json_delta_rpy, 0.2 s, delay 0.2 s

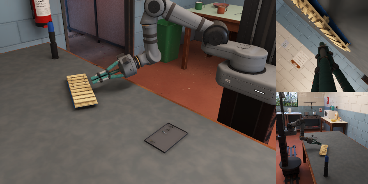R 479 -510 81, 87 -40 -28, -24 14 -96, 4. Base. Camera 1086 372 612, -62 -61 -49, -71 71 1

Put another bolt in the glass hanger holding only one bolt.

{"arm": {"position": {"x": -1.5, "y": -13.3, "z": -11.9}, "rotation": {"roll": -1.6, "pitch": -2.5, "yaw": -0.1}, "grip": 0.00}}
